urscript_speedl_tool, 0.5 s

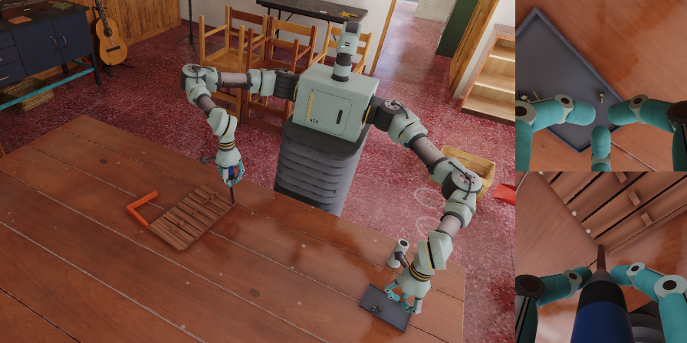R -36 870 982, 11 99 -8, 21 5 98, 21, tips 0 -18 146, 17 9 146, -17 8 146. L 529 964 567, 0 100 0, 72 0 70, 14, tips 0 15 133, 13 -7 133, -13 -8 133. Base. Camera 997, 5 64 77, 100 -8 0

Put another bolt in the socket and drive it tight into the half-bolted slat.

speedl(in_tool([0.053, 0.021, 0.003, 0.21, -0.48, 0.00]), a=5) # right
rq_move(244) # right
set_thumb([0.000, 0.000, 0.000]) # right
set_index([0.000, 0.000, 0.000]) # right
set_middle([-0.002, 0.000, 0.000]) # right
speedl(in_tool([0.001, 0.000, -0.001, 0.00, 0.00, 0.00]), a=5) # left
rq_move(230) # left
set_thumb([0.000, 0.000, 0.000]) # left
set_index([0.000, 0.000, 0.000]) # left
set_middle([0.000, 0.000, 0.000]) # left
set_base([0.000, 0.000, 0.000])
